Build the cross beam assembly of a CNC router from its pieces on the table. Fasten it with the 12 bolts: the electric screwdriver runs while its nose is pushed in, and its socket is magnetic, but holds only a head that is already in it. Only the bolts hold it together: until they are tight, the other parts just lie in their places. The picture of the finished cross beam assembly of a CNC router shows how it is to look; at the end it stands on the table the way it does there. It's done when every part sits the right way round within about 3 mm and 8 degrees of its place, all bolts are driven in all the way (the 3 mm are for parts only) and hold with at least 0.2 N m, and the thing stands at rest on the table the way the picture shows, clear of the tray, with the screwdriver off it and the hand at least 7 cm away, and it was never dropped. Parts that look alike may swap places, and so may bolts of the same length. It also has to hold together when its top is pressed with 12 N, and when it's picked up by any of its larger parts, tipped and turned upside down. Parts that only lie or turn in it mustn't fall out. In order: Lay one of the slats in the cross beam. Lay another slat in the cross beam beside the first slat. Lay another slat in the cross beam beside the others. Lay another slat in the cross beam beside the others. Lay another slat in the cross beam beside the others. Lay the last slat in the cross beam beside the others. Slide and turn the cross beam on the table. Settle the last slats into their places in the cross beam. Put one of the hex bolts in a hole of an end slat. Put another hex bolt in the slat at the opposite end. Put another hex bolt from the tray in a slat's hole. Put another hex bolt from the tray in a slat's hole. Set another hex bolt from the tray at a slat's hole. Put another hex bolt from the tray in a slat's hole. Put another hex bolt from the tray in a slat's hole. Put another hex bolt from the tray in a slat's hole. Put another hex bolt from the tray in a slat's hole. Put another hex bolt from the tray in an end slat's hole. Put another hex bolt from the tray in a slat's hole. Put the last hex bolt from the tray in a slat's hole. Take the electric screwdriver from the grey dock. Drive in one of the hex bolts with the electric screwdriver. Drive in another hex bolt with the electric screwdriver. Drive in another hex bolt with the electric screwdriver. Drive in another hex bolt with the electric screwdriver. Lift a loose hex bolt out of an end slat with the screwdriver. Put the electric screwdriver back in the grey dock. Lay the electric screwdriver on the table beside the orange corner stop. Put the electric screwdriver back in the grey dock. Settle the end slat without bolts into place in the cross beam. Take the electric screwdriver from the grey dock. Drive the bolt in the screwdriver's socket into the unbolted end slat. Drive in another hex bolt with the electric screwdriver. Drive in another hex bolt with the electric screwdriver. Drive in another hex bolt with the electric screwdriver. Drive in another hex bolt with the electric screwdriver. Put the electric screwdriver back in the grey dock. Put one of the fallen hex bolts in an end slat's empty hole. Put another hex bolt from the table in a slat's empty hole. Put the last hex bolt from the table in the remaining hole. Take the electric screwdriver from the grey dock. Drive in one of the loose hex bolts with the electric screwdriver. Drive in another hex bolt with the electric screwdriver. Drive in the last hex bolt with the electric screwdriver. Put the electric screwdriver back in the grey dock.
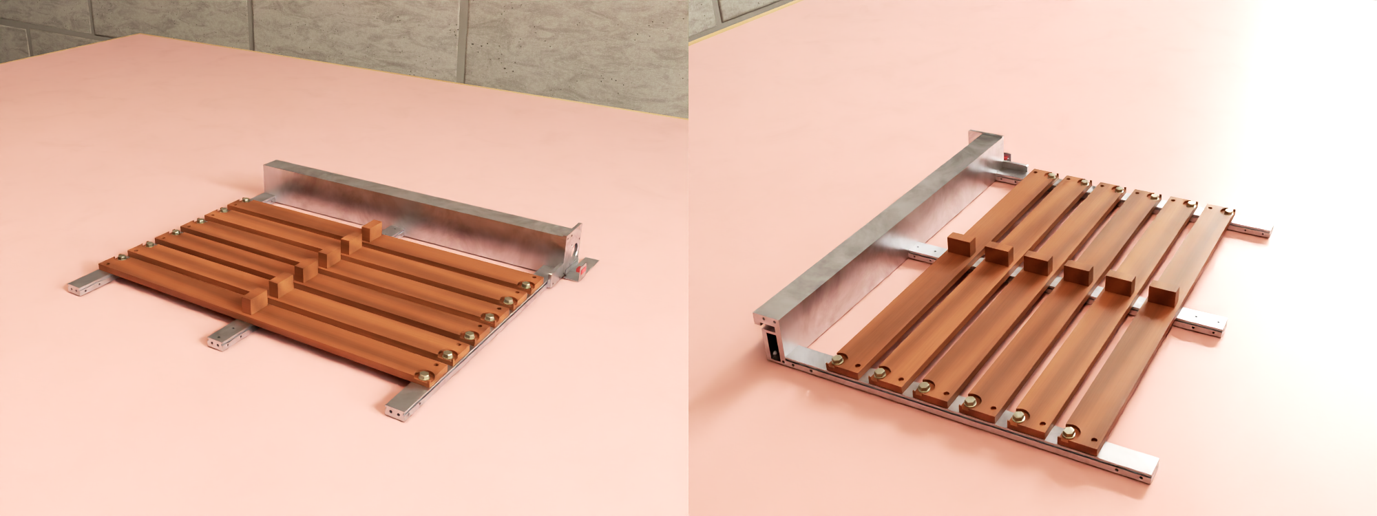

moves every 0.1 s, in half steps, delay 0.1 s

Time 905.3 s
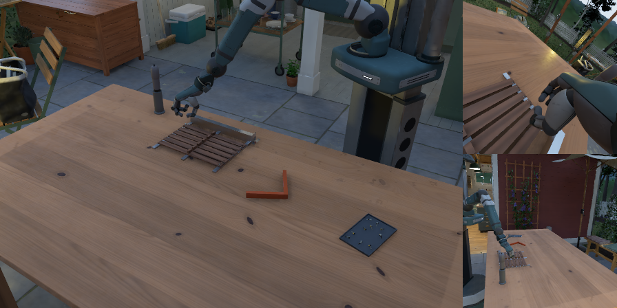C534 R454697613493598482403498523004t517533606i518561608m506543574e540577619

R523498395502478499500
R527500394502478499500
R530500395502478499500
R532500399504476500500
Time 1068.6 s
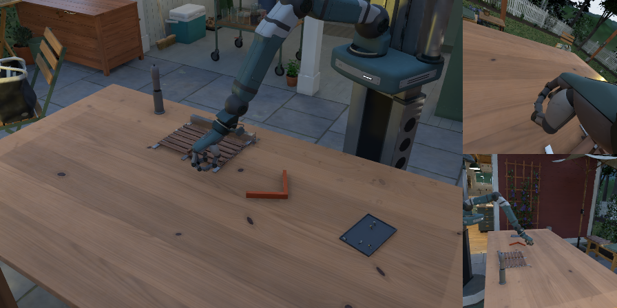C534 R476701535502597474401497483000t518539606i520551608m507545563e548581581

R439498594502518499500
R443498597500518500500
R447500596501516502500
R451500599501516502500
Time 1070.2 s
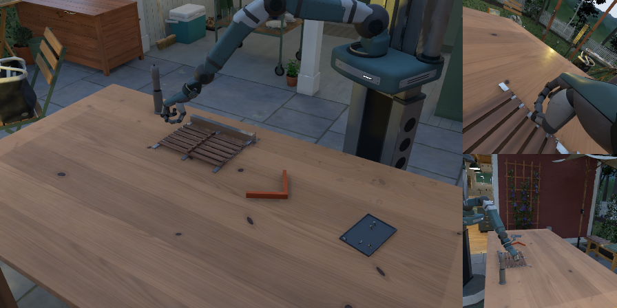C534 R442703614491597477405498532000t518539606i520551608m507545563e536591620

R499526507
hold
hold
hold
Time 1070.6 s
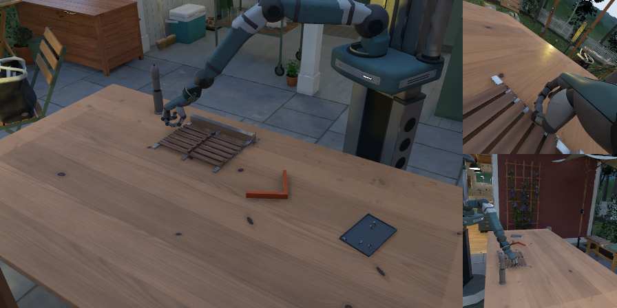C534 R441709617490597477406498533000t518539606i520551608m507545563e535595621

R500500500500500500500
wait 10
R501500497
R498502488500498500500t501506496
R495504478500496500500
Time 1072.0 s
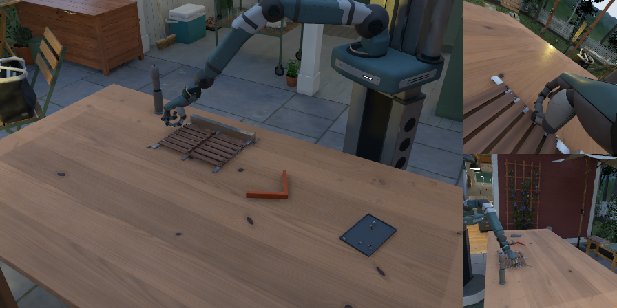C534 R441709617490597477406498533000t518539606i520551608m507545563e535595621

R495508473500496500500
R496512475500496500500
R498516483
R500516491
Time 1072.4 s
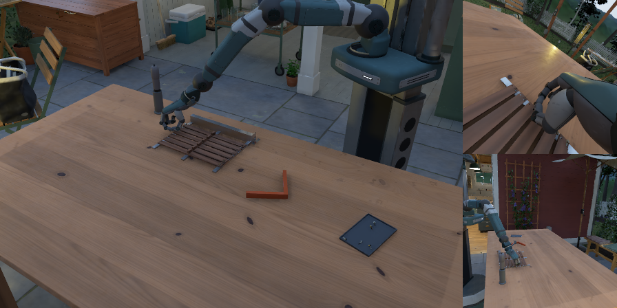C534 R440711612491597477405499530000t518539606i520551608m507545563e535598619

R501510497
R502506499
R500504500
hold
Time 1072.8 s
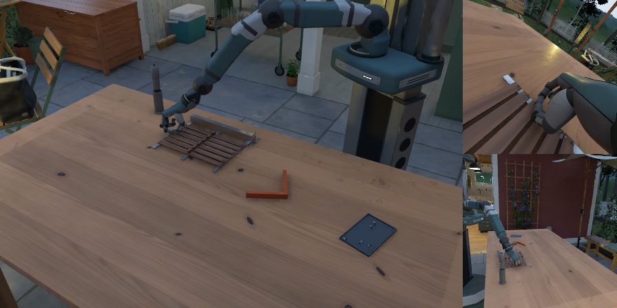C534 R440713611491597477405498530000t518539606i520551608m507545563e535600618

R500502500
hold
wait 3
Rt501505497i500497498
Rt500501499i500499499
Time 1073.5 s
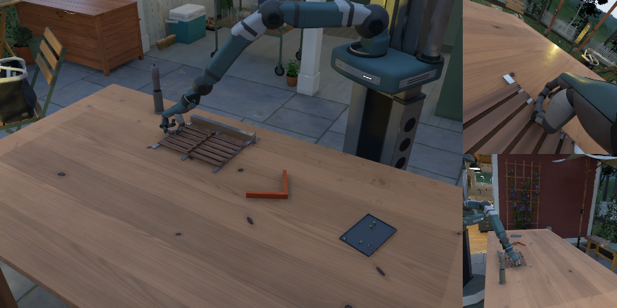C534 R440713611491597477405498530000t518539606i520551608m507545563e535600618

R500498500t500499500i500501500
Rt500496500i500503500
Rt500494501i500505501
Rt500497500i499507500m500499504
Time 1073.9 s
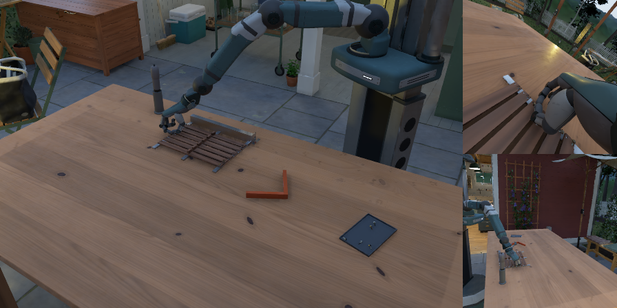C534 R440713611491597477405498530000t518536606i520553608m507545563e535600618

Rt499500500m500499506
Ri499503500m500500507
Ri499501500m500500506
Ri499500500m500500505
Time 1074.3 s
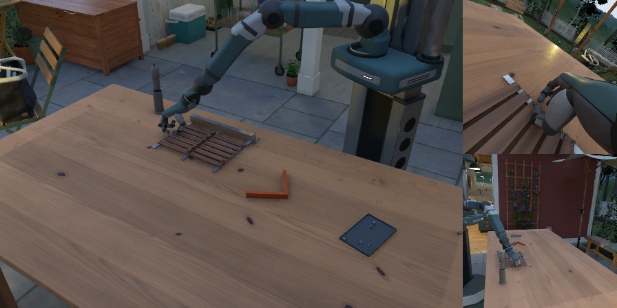C534 R440713611491597477405498530001t517535606i519559608m507544569e535600618

hold
Rm499500502
hold
R500502500m500500501
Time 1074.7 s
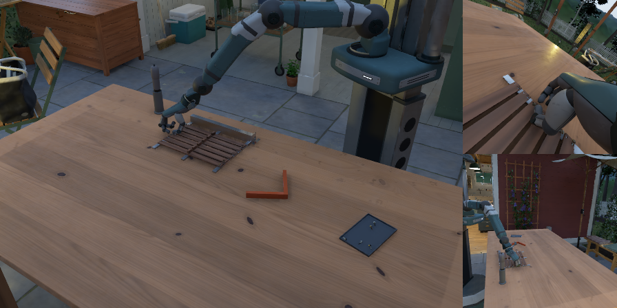C534 R440713611491597477405498530001t517535606i518559608m506544573e535600618

R502504499
R500504500
R500504500
hold
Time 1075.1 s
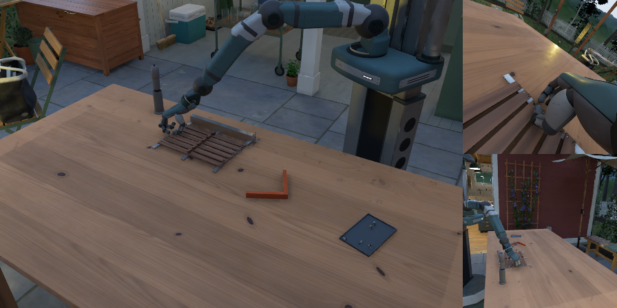C534 R440714611491597477405498530001t517535606i518559608m506544574e535601618

hold
hold
hold
hold
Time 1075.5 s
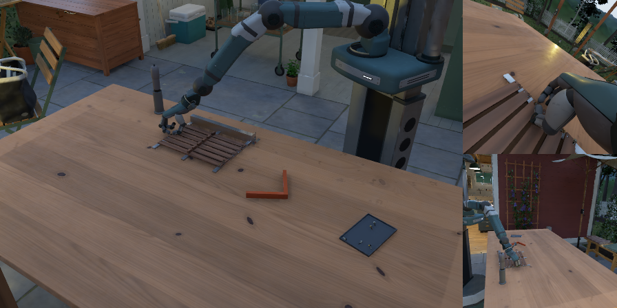C534 R440714611491597477405498530000t517536606i518559608m507544574e535601618

Rt500499501
hold
R500498500
R500492500
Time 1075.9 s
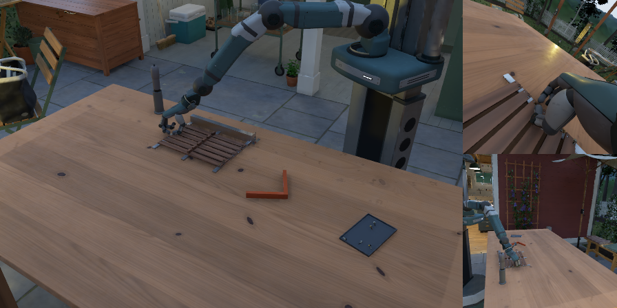C534 R440714611491597477405498530001t517535606i518559608m507544574e535601618

R499486498
R499486494
R499492489500498500500t500505500i500495500
R495496482501496502500
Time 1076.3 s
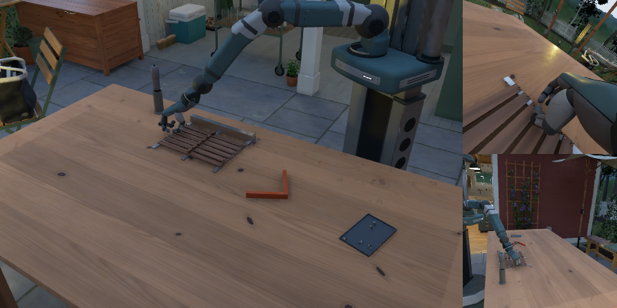C534 R440711610491597477405498530001t517535607i518558608m507544574e535599618

R493498479i501495500
R492504481500498500500t500503500i501496500
R495508487t500503500
R496508493t500504500
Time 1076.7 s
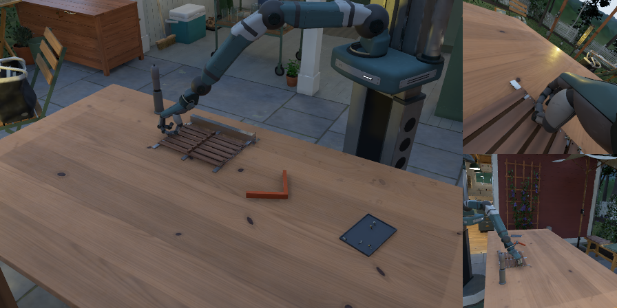C534 R439712606491597477404498527000t517540607i519553608m507544574e535600616

R499506498500500500500t500501498i500497498m500500499
R501506502t500501498m500500497
R503504505t500502498
R504502507m500500497
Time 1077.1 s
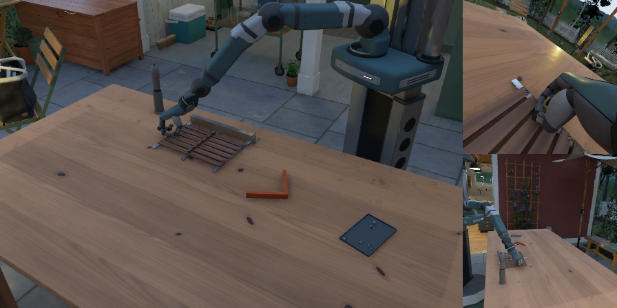C534 R439713606491597477404498527000t517540606i519552608m507544572e535602616

R502500508500502500500t501502499
R502500508
R502498508m500500499
R504496507
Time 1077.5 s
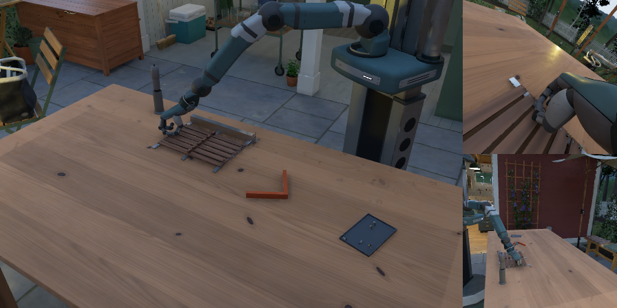C534 R439713608491597477404498528000t518541606i519551607m507544570e535601617

R504496507
R502498508500502500500
R501496506
R501492502
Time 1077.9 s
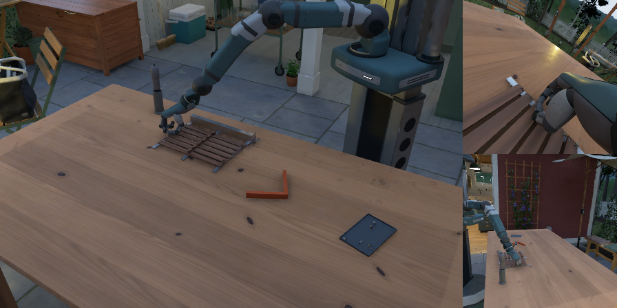C534 R440712609491597477404498529000t518540606i519551607m507544570e535600617

R503486510500502500500
R507482539500506500500
R508484553500508500500
R505492531
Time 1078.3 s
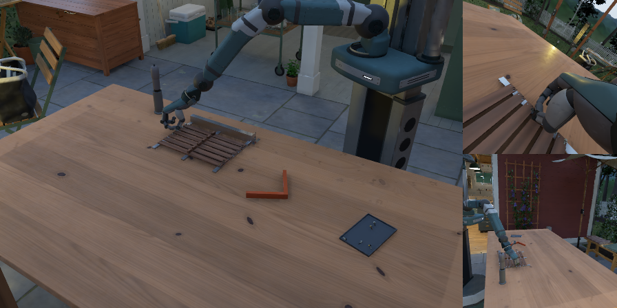C534 R441709615490597477405498532000t518540606i519551607m507544569e535597619

R502498508
hold
hold
hold
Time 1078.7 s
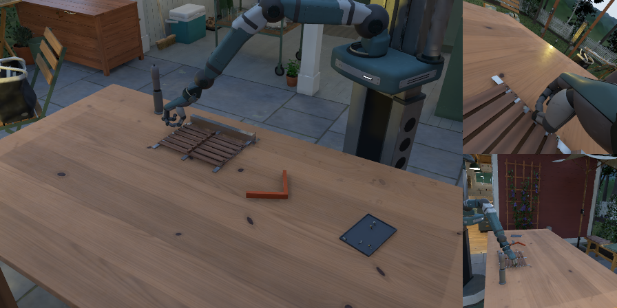C534 R441709617490597477406498533000t518540606i519551607m507544569e535595621

hold
hold
hold
hold
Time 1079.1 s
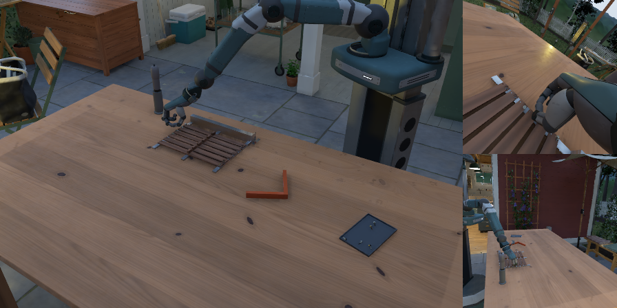C534 R441709617490597477406498533000t518540606i519551607m507544569e535595621

hold
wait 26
R500486500t500501500i500500499
R498466496t500497500i499504500m500500502
R502452478500496500500t500493501i499509501m500500504
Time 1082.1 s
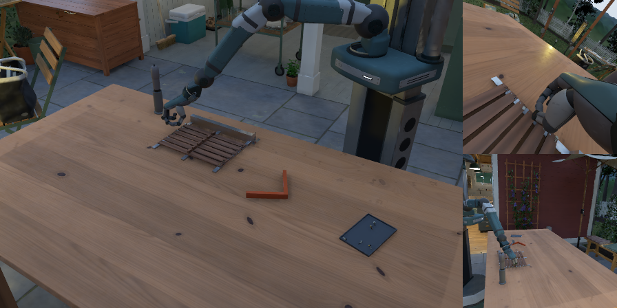C534 R441707617490597477406498533000t518541606i519551607m507544569e535594621

R506448452500492500500t500492501i499509501m500500505
R510462426502488499500t500495500
R514480408502484499500
R520494398502482499500
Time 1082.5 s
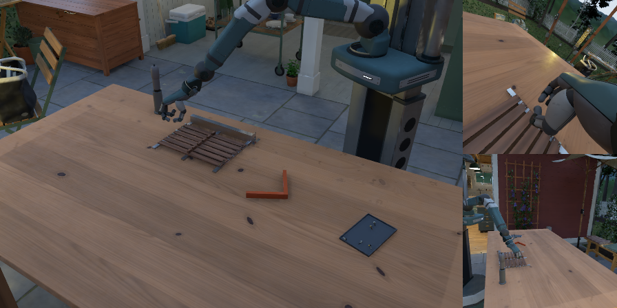C534 R443698605492597477403498526004t518533607i518560608m507544574e537586617

R524496396500482500500
R529498398500482500500
R532498399500482500500
R535500400502482499500
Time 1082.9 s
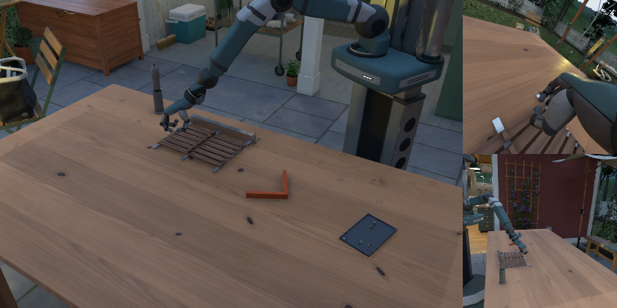C534 R448697583495597477401497513004t518533606i518561608m507544575e539583607

R535502401502482499500
R540502401500482500500
R544504401500482500500
R545504403500482500500
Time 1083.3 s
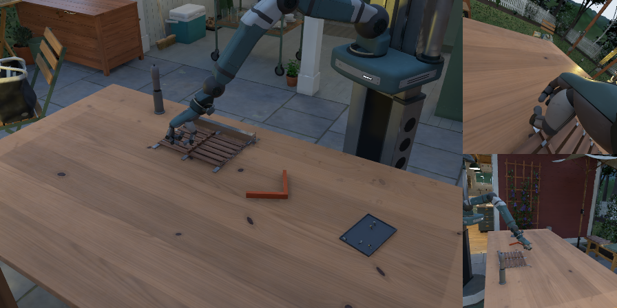C534 R457697562498597477400498499004t518533606i518561608m507544575e542581597

R546504405502482499500
R551502404502480499500
R554500410502480499500
R556498415500482500500
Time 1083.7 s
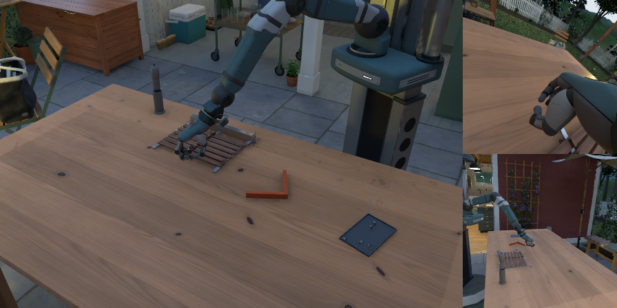C534 R467698542501598478401498484004t518533606i518561608m507544575e545581587

R560498418500482500500
R563498418500482500500
R566498419500480500500
R568498420503480501500
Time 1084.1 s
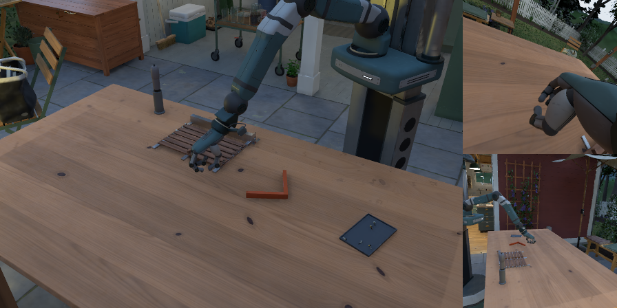C534 R480698525504598480404498471004t518533606i518561608m507544575e551579578

R572500423502480499500
R576500425500482500500
R581500427500482500500
R582500429500480500500
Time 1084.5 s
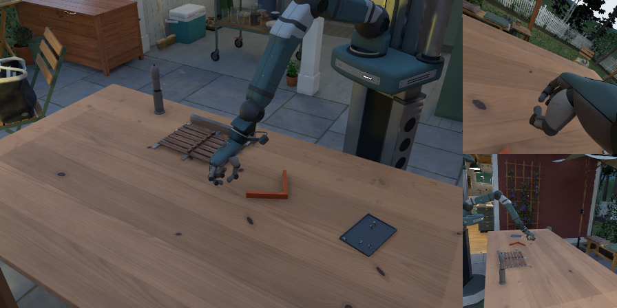C534 R496698509506598481410498457004t518533606i518561608m507544575e557577569

R581498431500480500500
R584498437500480500500
R586498440500480500500
R590500443502480499500
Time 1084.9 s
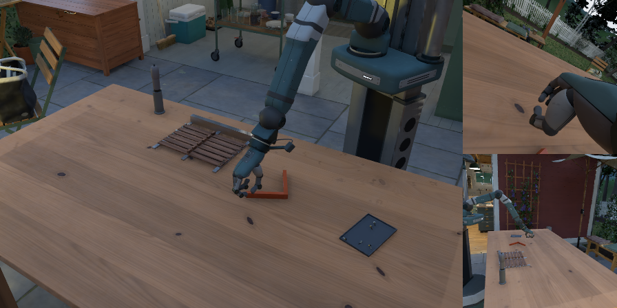C534 R514697495508598483417497444004t518533606i518561608m507544575e565576562

R592502444502480499500
R594500447500480500500
R593498452500482500500
R594496456500482500500
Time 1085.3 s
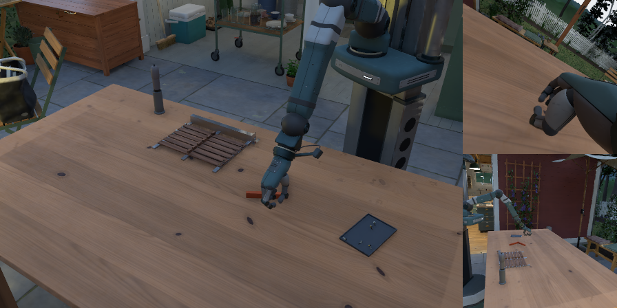C534 R533697484510598486426498432004t518533606i518561608m507544575e574575555

R598498459500480500500
R602500461500480500500
R602504466500482500500
R598502470499482498500
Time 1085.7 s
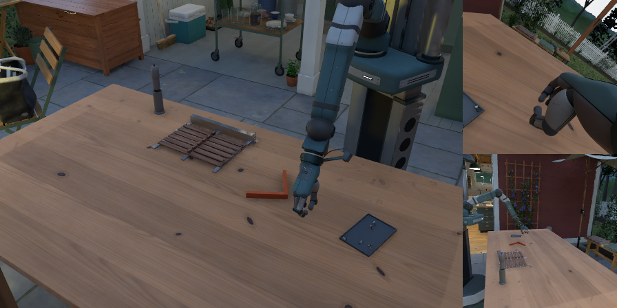C534 R557697474512599488438498421004t518533606i518561608m507544575e586573549

R591500476499484498500
R581502481500486500500
R567508485500488500500
R548516488500492500500
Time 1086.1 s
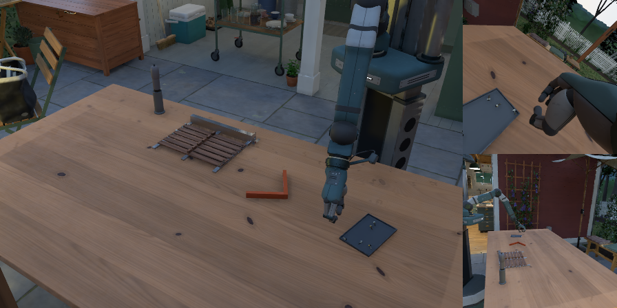C534 R572698471513598489446498416004t518533606i518561608m507544575e592572546

R527524492
R512522498
R504510500500500500500
hold
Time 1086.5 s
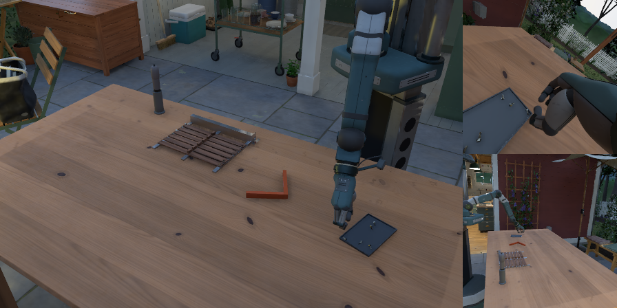C534 R577702469514598489449498414004t518533606i518561608m507544575e595575544

hold
hold
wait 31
R505500504502500499500t499491500i499509500
R518502513504498498500t498482503i497521504
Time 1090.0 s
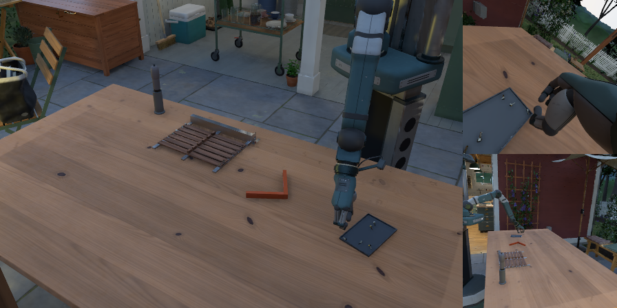C534 R577702470514598489449498414005t518533606i518561608m507544575e595575544

R536504524505498497500t498483511i497527516
R552504538509496495500t499478517i499521516
R561504546512496493500t500482513i500510509
R564506552514496492500t500488506i500505502
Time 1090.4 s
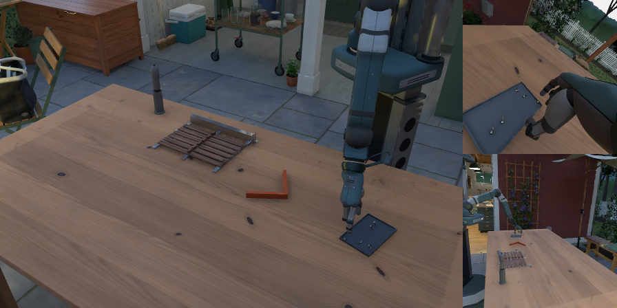C534 R586703476517598495451504413044t516508621i515591624m507544575e598573544

R563506554512496493500
R557508556507494496500t499498500
R550510550504492498500t500498500
R542514541502494499500t499499500
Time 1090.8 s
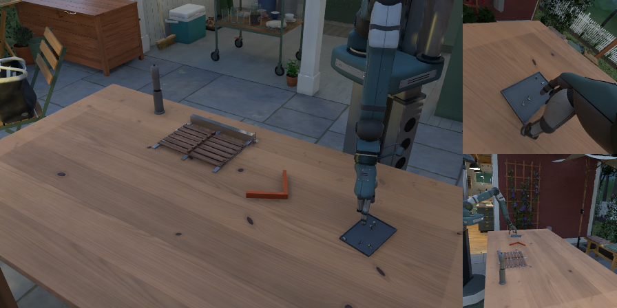C534 R599705488521598502455512412053t515500624i515594625m507544575e604568545

R531516529500496500500
R517520516
R508520507500498500500
R504512503
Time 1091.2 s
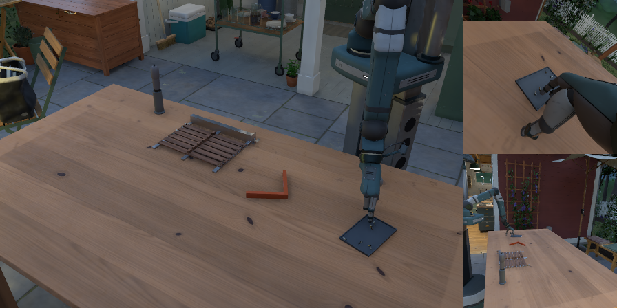C534 R604709494521598503457512410054t515499624i515594625m507544575e606569544

R503502501
R504500500
R505500502
R506500503500498500500
